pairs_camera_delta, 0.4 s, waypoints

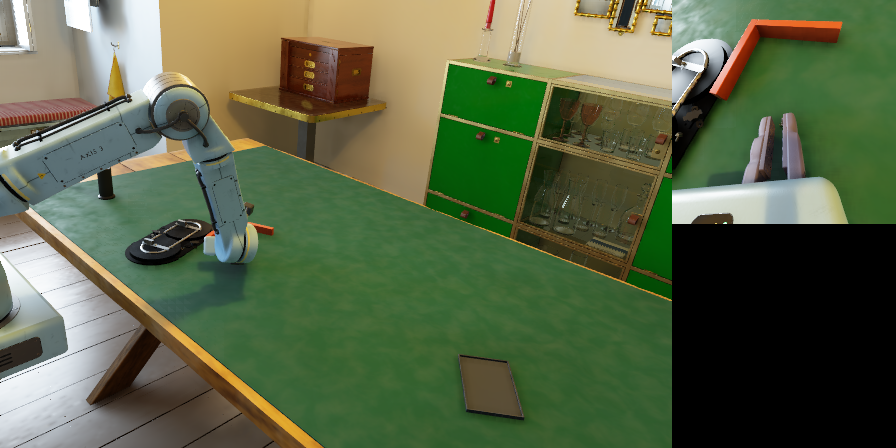R -241 61 1315, -15 11 98, 99 3 15, 11. Base. Camera 640, 8 -91 -42

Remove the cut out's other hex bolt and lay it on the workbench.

position x=+3 y=-7 z=-3 rotation rx=-0.2 ry=+0.0 rz=+0.0 | base forward=+0 left=+0 turn_left=+0.0
